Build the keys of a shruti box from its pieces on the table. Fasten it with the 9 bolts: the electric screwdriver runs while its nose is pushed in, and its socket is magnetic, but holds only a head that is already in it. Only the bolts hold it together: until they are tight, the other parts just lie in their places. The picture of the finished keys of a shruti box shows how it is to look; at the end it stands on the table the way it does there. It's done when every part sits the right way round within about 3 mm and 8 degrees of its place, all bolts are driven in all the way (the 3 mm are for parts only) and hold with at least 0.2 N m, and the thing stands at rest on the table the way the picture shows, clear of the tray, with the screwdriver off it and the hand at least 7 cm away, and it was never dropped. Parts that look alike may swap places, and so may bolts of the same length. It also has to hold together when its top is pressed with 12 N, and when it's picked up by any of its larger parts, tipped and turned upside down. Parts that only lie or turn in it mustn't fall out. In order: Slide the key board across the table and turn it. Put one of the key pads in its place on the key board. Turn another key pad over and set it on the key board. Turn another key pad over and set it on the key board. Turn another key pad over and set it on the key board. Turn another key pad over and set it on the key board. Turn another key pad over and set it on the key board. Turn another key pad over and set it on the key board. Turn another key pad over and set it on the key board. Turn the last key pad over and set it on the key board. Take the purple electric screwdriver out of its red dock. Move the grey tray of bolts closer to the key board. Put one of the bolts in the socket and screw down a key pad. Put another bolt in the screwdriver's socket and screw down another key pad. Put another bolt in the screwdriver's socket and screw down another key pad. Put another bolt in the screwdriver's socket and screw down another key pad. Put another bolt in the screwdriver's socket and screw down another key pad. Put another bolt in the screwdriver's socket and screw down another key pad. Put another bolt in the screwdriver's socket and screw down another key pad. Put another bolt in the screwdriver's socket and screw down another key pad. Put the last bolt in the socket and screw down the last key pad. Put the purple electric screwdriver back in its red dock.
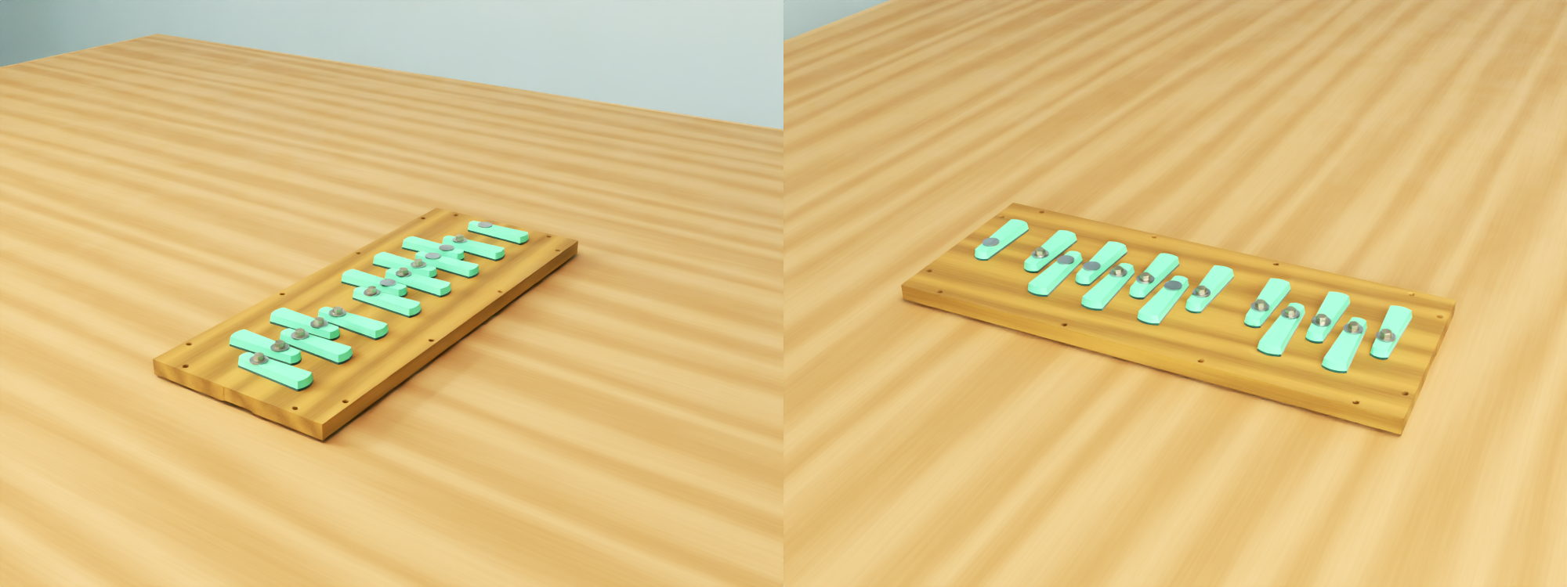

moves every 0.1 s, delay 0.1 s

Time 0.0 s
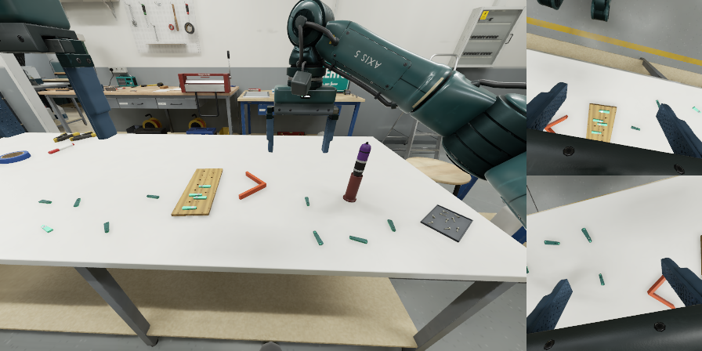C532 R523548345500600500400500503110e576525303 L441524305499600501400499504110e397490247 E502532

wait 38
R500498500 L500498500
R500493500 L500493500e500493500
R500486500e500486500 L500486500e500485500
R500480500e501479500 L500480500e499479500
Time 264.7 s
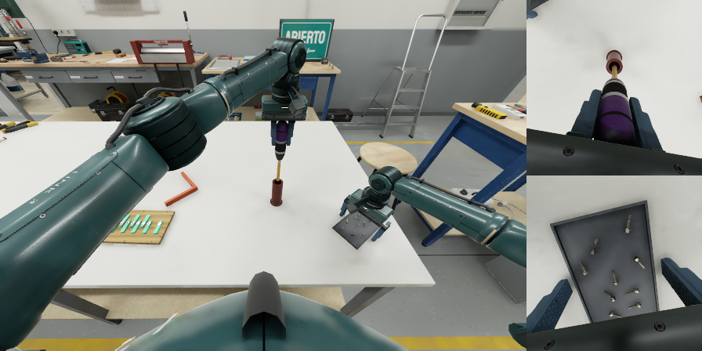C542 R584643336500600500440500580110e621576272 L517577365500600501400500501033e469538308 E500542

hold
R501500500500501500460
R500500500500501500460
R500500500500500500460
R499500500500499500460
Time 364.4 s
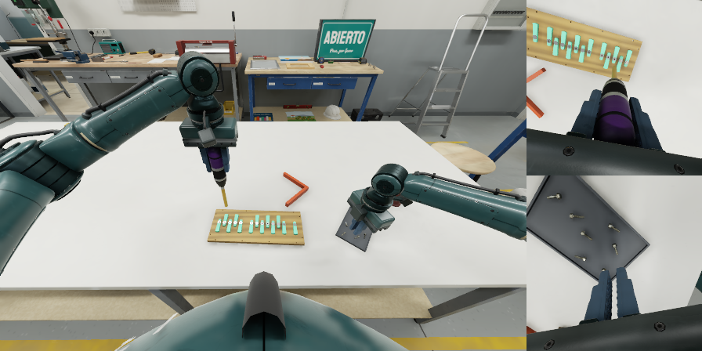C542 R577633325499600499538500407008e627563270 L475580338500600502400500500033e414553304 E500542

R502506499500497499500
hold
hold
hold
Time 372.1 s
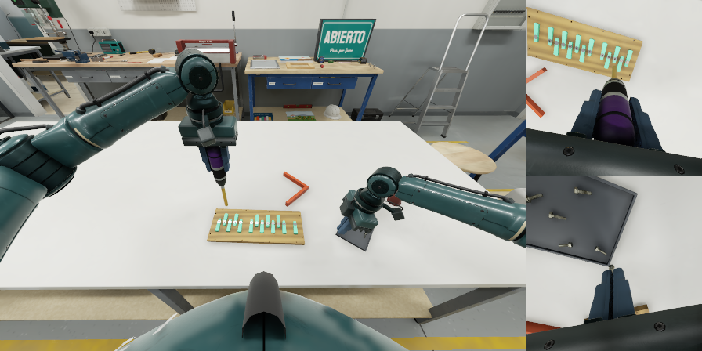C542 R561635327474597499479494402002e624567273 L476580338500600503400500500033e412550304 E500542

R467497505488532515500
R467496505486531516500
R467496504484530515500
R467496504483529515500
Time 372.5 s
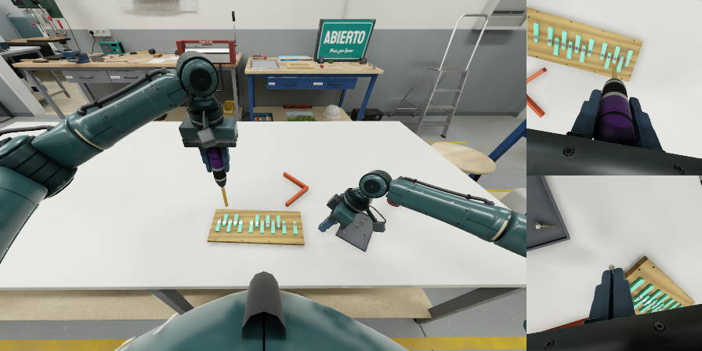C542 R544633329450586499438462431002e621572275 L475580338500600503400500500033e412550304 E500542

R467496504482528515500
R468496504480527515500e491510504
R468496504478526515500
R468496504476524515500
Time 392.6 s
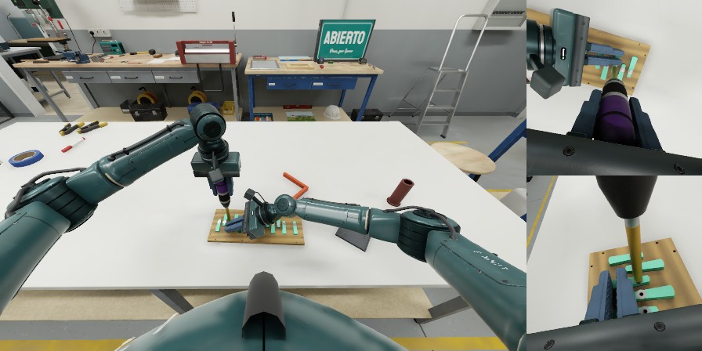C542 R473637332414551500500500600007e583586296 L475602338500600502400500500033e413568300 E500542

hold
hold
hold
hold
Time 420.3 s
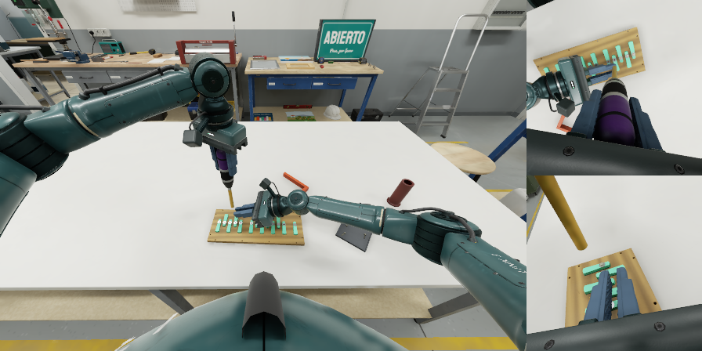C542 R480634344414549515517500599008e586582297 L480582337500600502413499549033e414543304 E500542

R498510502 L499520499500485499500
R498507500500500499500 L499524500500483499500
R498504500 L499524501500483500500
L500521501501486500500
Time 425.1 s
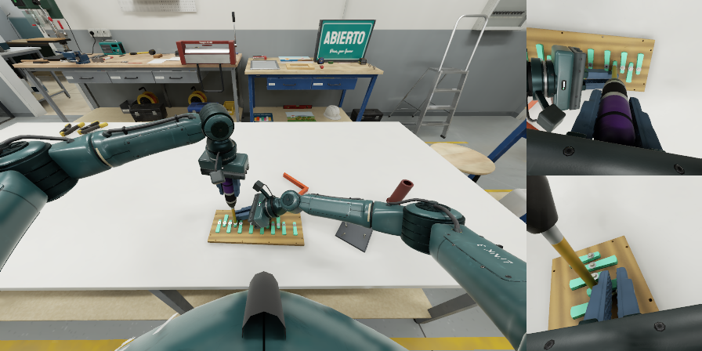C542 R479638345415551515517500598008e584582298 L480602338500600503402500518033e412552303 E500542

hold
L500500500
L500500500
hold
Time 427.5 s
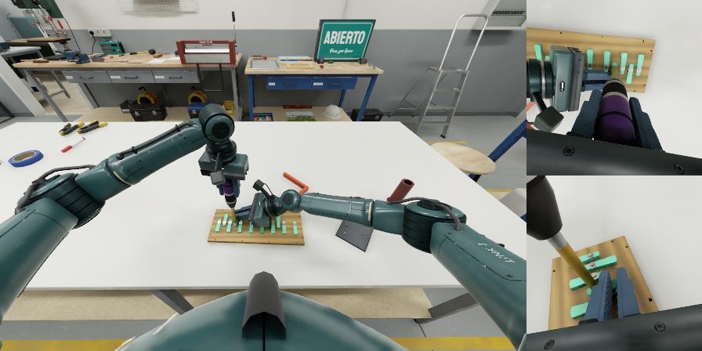C542 R479637345415551515517500598008e584582298 L480602338500600503402500518033e416568302 E500542

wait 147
R500499500 L500497500
R500495500 L500493500e499493502
R500489500502498499492 L500487500e498486503
R500483500505496497500 L498481499e496480504
R499483499511492495500 L494478499e492477502
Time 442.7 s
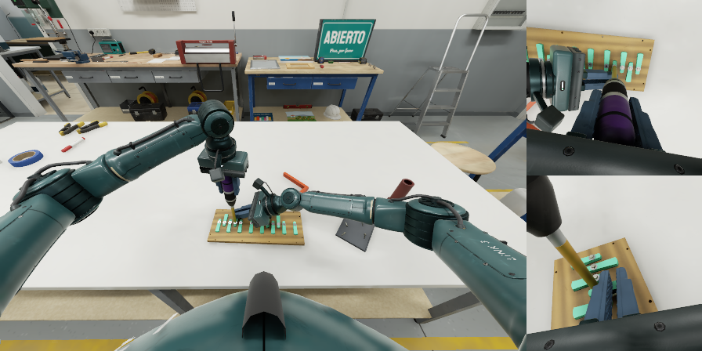C542 R479633344416553514514496599000e585577300 L480597338500600503402500518033e415562303 E500542

R500490499520486492500 L487480497e486477498
R501496499526481489500 L479484496e479477493
R500500499528478487500 L473488495e474479489
R500500499529477486500e493484508 L470490495
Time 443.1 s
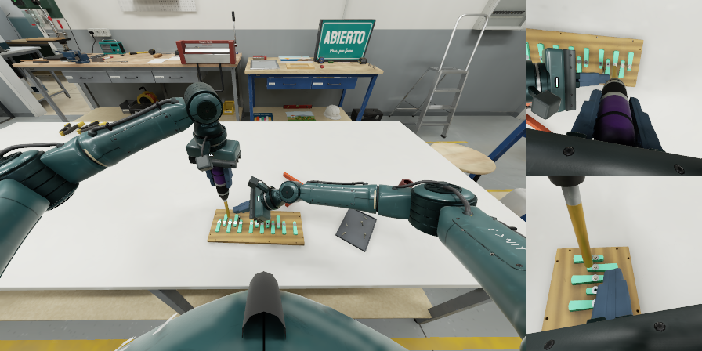C542 R479630344420559513490466593000e584571303 L473590336500600503402500518033e406552300 E500542

R501500499529475486500 L469492495
R501499499528474487500 L470492495
R501502498526473487500e492489506 L470492494
R501500499526472487500 L471490495
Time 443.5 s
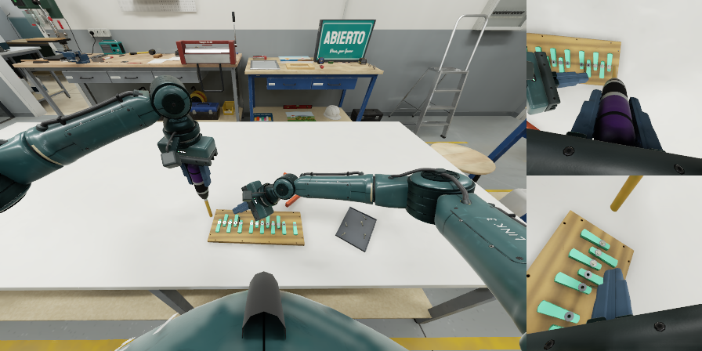C542 R480631344429569512449437559000e581566306 L459587334500600503402500518033e396550293 E500542

R501500499525472487500 L472490495
R501501499524471487500 L476491495
R502501499523470488500 L483494497
R502501499522469488500e490490504 L490497498
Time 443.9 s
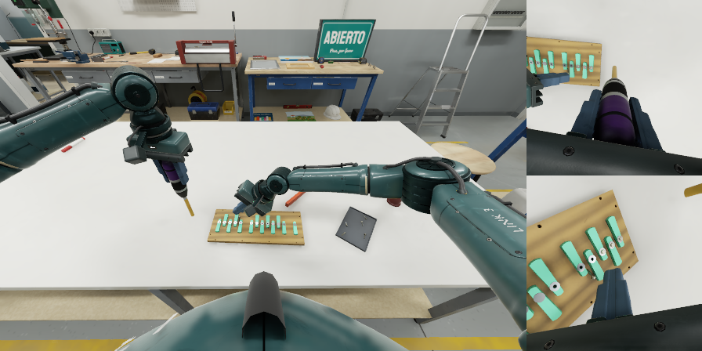C542 R480631343439578511422438505000e578562307 L448583332500600503402500518033e389549287 E500542

R501500499521468488500
R501500499521467488500
R501501498520466488500
R502500499518466488500 L500499500
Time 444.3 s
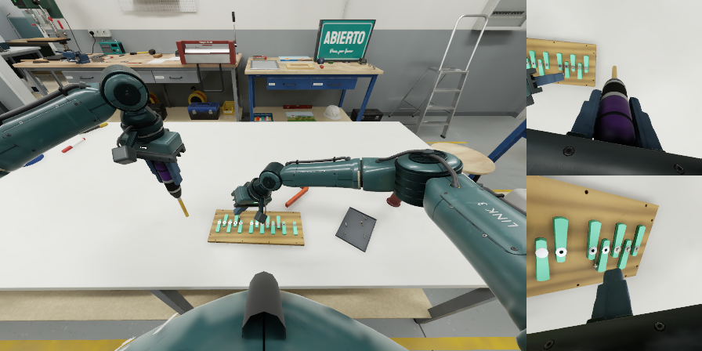C542 R481631343450586509428464441000e573559309 L446584332500600503402500518033e389549286 E500542

R501499499517466489500e488491503
R501499499516465489500
R502499499515464489500
R502499499514464489500
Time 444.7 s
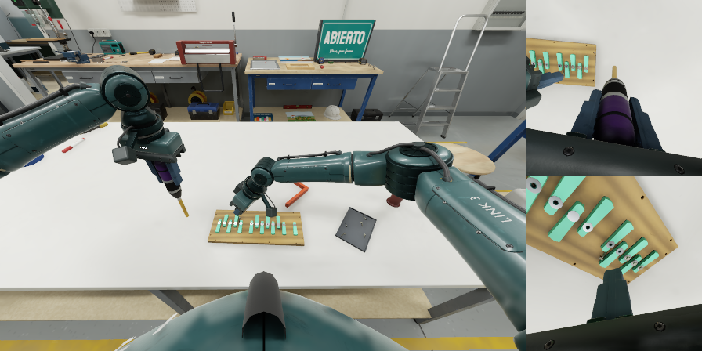C542 R482631342461592507466493406000e568556310 L446584332500600503402500518033e389549286 E500542

R501500499513463489500e486493502
R501500499511462489500
R501499499510462490500
R502499499509462491500
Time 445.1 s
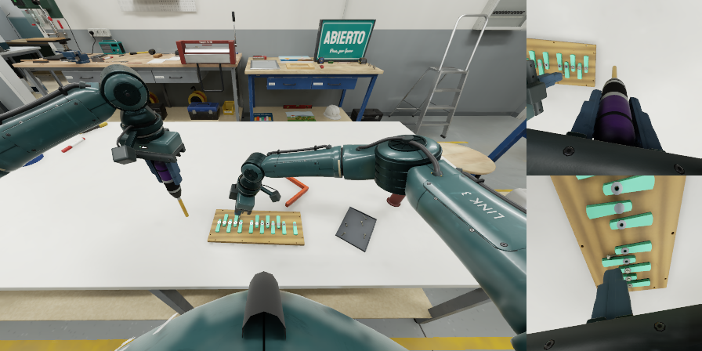C542 R482631342472596505516509402000e562554311 L446583331500600503402500518033e389549286 E500542

R502500499508462491500e486495500
R501500499507462490500
R502499499506461490500
R502499498504460491500
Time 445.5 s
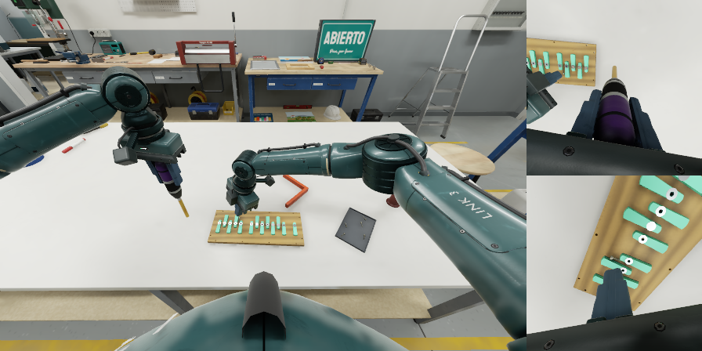C542 R483632341486599502575512435000e556553310 L446585332500600503402500518033e389549286 E500542

R502499499503461492500
R502500499502463492500e486497499
R501502499501466493500
R501503499500474494500
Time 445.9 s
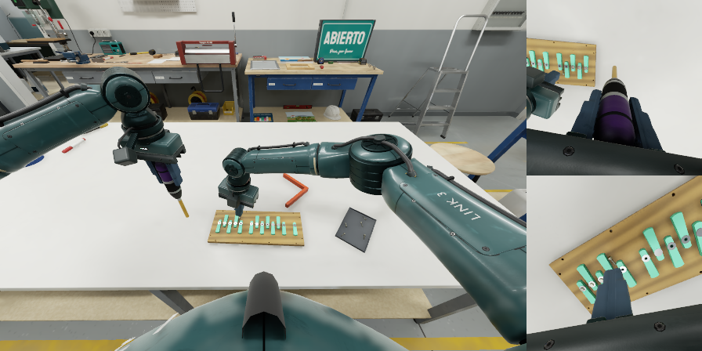C542 R484630341497600500599503486000e550552310 L446583331500600503402500518033e389549286 E500542

R501504500500485497500
R500504500500493499500
R500503500
hold
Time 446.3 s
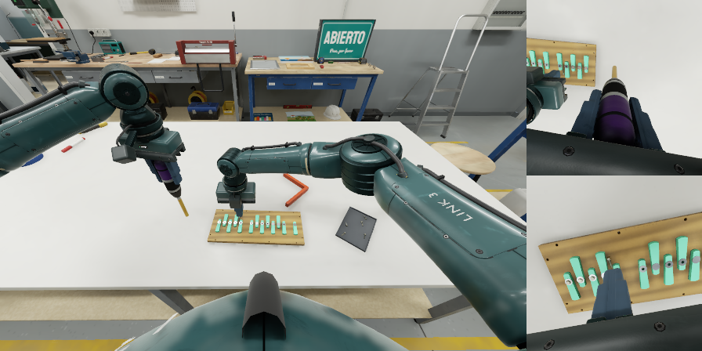C542 R484632341500600500600500500000e548553309 L446583332500600503402500518033e389549286 E500542

hold
hold
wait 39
R500502501
R500505503
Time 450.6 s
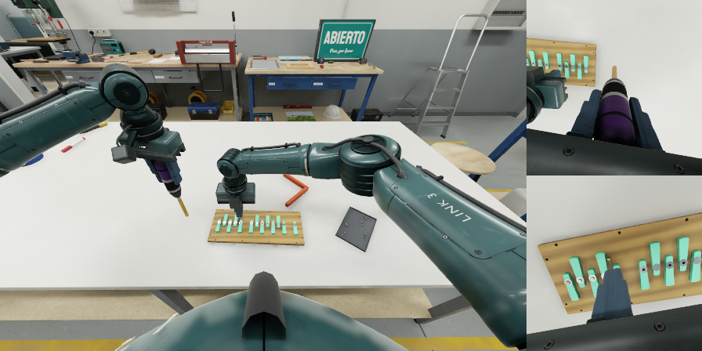C542 R484633341500600500600500500000e547554309 L446583332500600503402500518033e389549286 E500542

R499508505
R499510505
R500510504
R500509504
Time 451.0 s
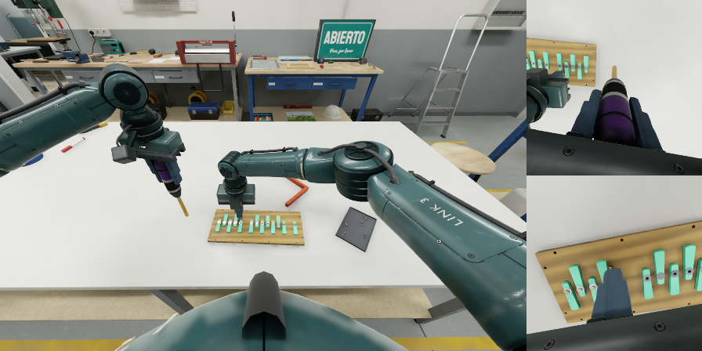C542 R484637343500600499600500500000e545557309 L446583332500600503402500518033e389549286 E500542

R500507503
R500505501
hold
hold
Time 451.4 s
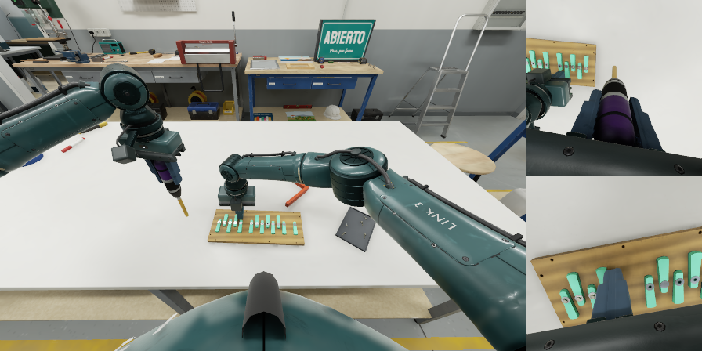C542 R484639344500600500600500500000e544558308 L446583332500600503402500518033e389549286 E500542

R500500500
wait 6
R500500501
R500500502
R501501503
R502501505
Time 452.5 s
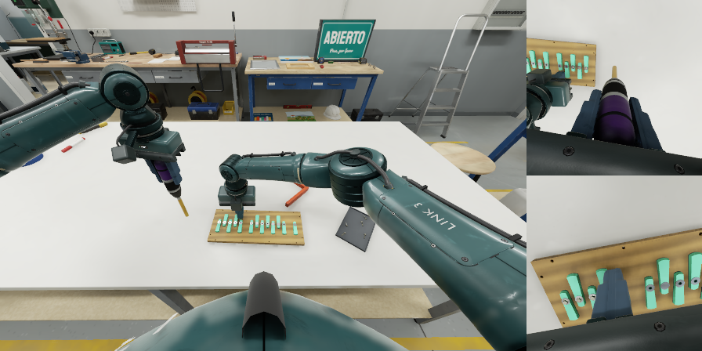C542 R484639345500600500600500500000e544559308 L446583332500600503402500518033e389549286 E500542

R503501506
R503501506
R503501507
R503501507
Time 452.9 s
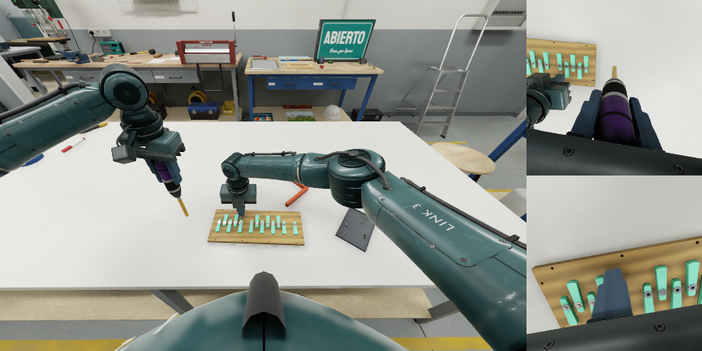C542 R485639347500600499600500500000e543560308 L446583332500600503402500518033e389549286 E500542

R503500507
R503499506
R502499505
R501499503
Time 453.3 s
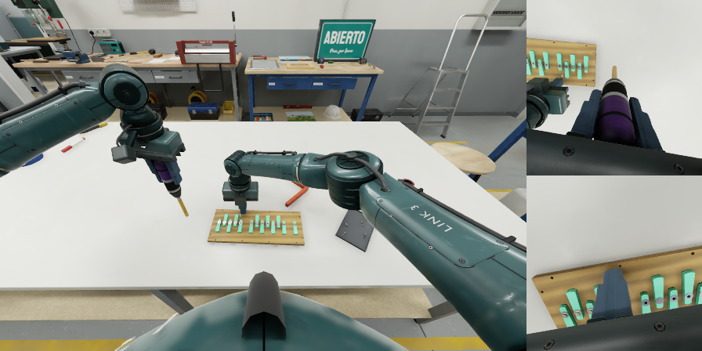C542 R486639350500600500600500500000e543560307 L446583332500600503402500518033e389549286 E500542

hold
hold
R500499500
R500497500501500500514
R499494498500500500513
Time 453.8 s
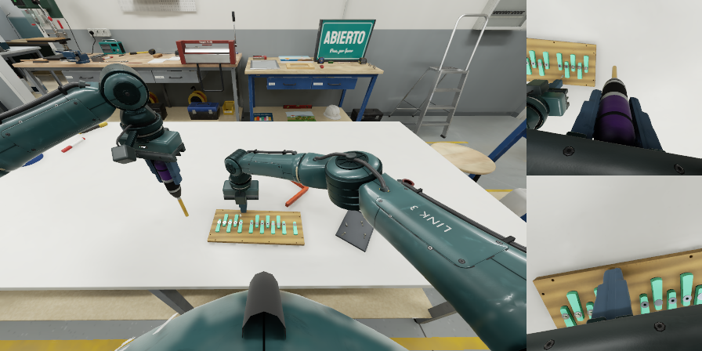C542 R486639350500600500600500500000e543560308 L446583332500600503402500518033e389549286 E500542

R499491497e502491502
R498489496500500500500
R498489494
R498492495
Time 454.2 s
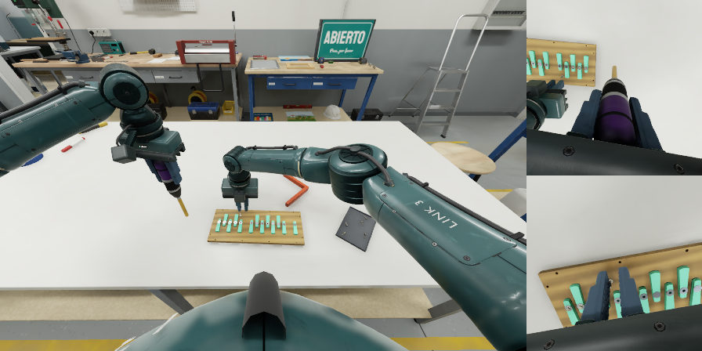C542 R486634349500600500600500500013e545556309 L446583332500600503402500518033e389549286 E500542

R499495497
hold
hold
hold
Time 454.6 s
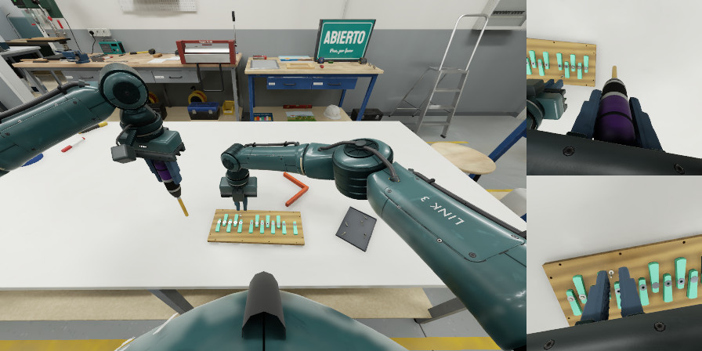C542 R485633348500600500600500500013e545555309 L446583332500600503402500518033e389549286 E500542

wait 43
R499500499
R498501499
R498504499
R497506498
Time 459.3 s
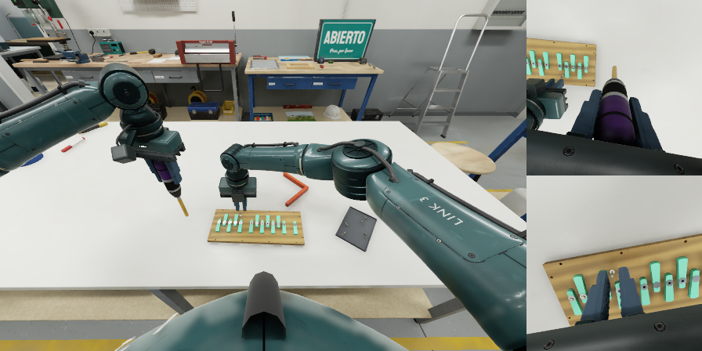C542 R485633348500600500600500500013e544555309 L446583332500600503402500518033e389549286 E500542

R497506498
R498507499
R499507499
R499506499
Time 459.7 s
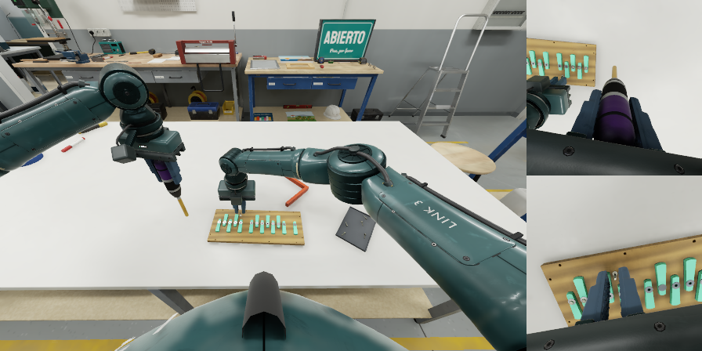C542 R484636347500600500600500500013e543557308 L446583332500600503402500518033e389549286 E500542

R500505500
R500504500
R500503500
hold
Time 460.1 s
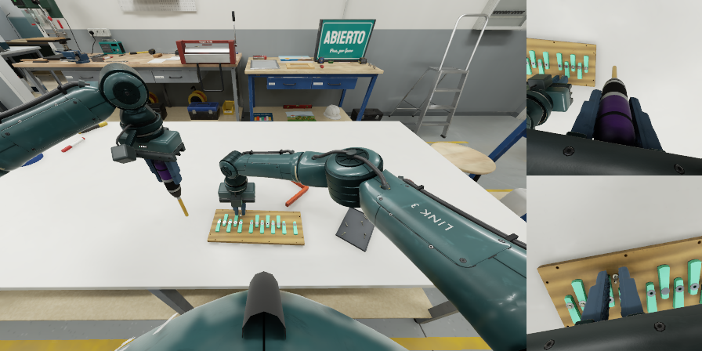C542 R484638347500600500600500500013e542559308 L446583332500600503402500518033e389549286 E500542

hold
R500499500500500500487
hold
hold
R500500500
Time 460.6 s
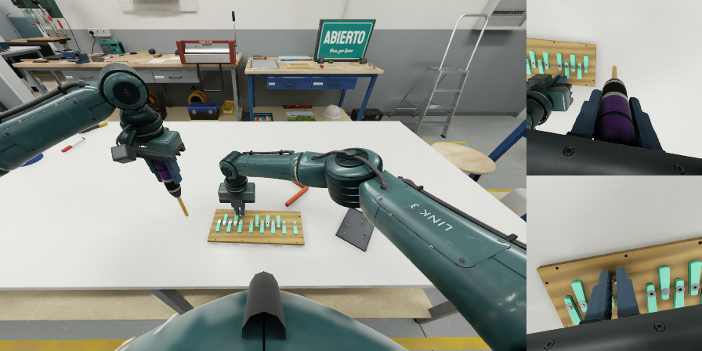C542 R484638347500600500600500500002e542559308 L446583332500600503402500518033e389549286 E500542

hold
hold
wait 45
R500497500
R500492500
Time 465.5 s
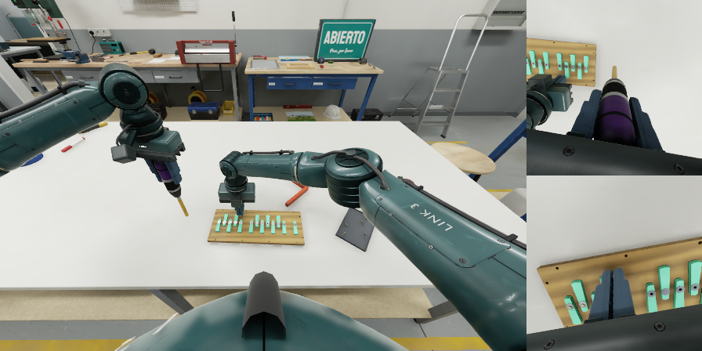C542 R484638347500600500600500500002e542558308 L446583332500600503402500518033e389549286 E500542

R500486500500504501500
R501483501500509502500
R501486501498518503500e509490503
R500492500497528506500
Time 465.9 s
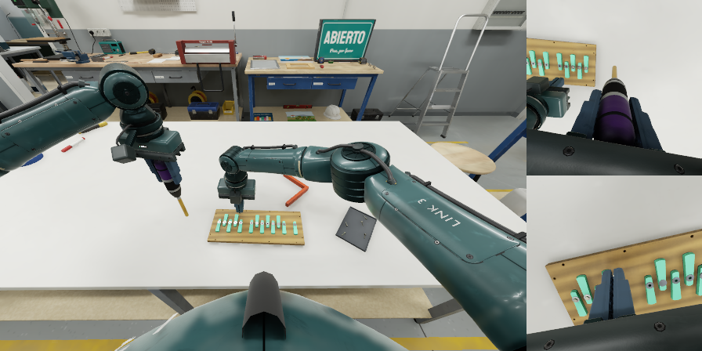C542 R484631347497600499599503485002e545554309 L446583332500600503402500518033e389549286 E500542

R501497500496535507500
R501500499495538507500
R500502499493539507500e515502501
R500502499492539508500 Le500497500
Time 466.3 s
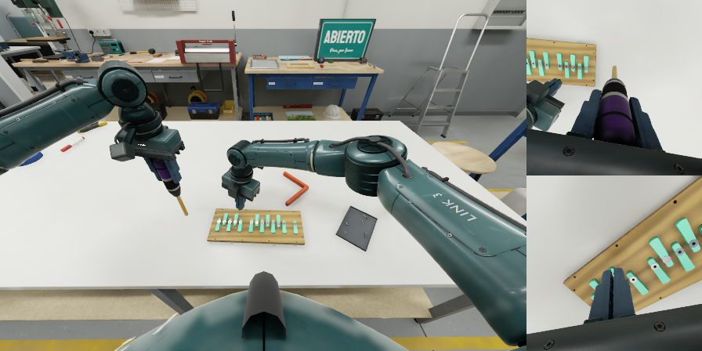C542 R484630347485599497574509434002e552554310 L446582332500600503402500518033e389548286 E500542

R501501500491539507500
R501501500489539507500
R501501500488538507500
R500501500487537506500e513503500
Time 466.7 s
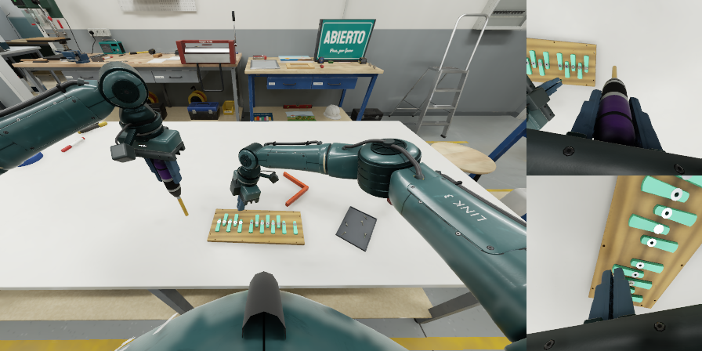C542 R484631347473596495530503405002e559557310 L446583332500600503402500518033e389548286 E500542

R500500499486537506500
R501500500485537506500
R501500500483536506500
R501500500482536505500e510503498
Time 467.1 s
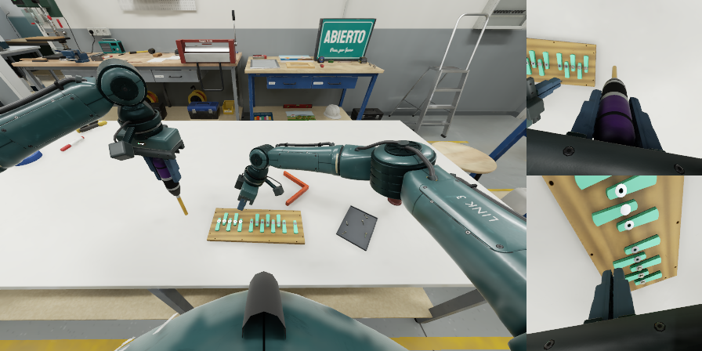C542 R484630347459591492469478408002e565558310 L446582332500600503402500518033e389548286 E500542

R501500500481536505500
R500500499480534505500
R501500499479533505500
R502500500478534505500e511504498
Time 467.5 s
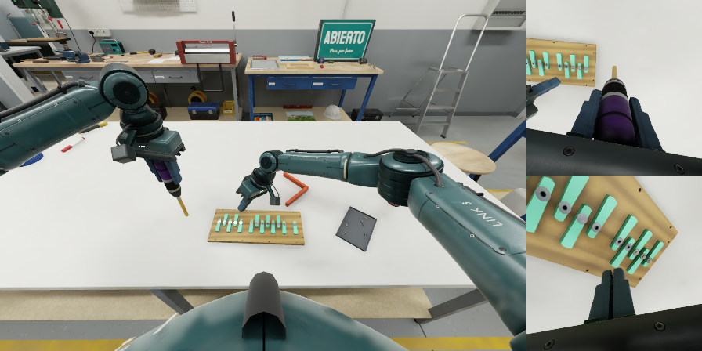C542 R484632347449586490434454441002e570561309 L446583332500600503402500518033e389548286 E500542

R502500499476533505500
R501499499475531504500
R500500500475531504500
R501500500474531504500e507505497
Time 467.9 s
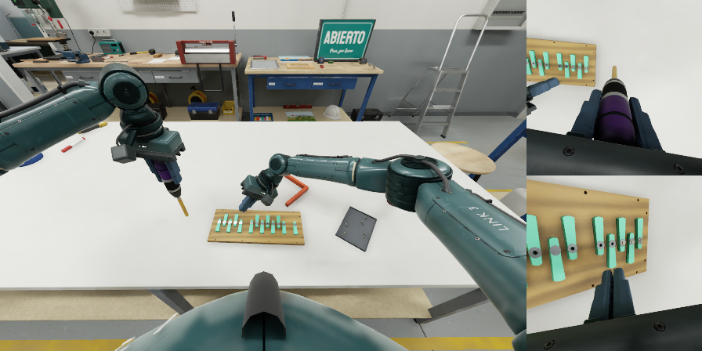C542 R485632346439578488422438499002e573564308 L446583332500600503402500518033e389549286 E500542

R501500500472529504500
R501500500472528504500
R501500499471527503500
R501499500470526503500e506505498
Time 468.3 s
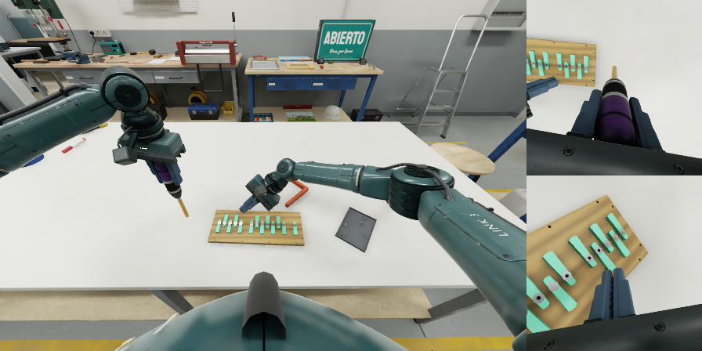C542 R485633347429569487438446557002e576568306 L446584332500600503402500518033e389549286 E500542

R501500500469526503500
R502499500469525503500e506514494
R502501500472521503500e504519492
R501505499477516502500
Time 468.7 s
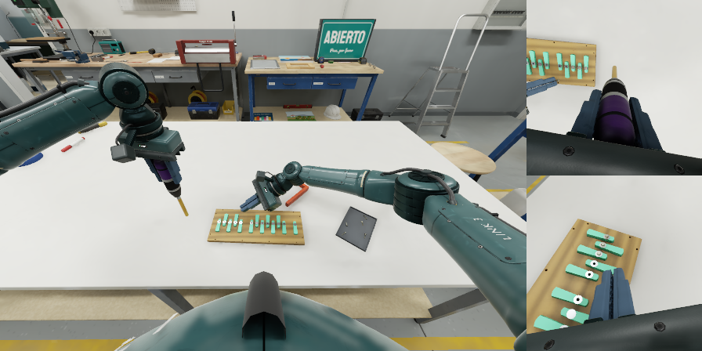C542 R486632347420558486473486595002e578573304 L446583332500600503402500518033e389549286 E500542

R500508500485510502500e499515494
R500511500493505501500
R500511499
R500507500
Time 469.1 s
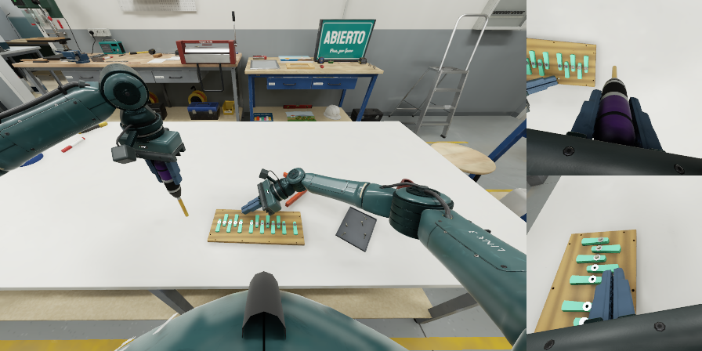C542 R486636346417554486483500598002e577578302 L446583332500600503402500518033e389549286 E500542

R500504500500500500500
hold
R500500500
hold
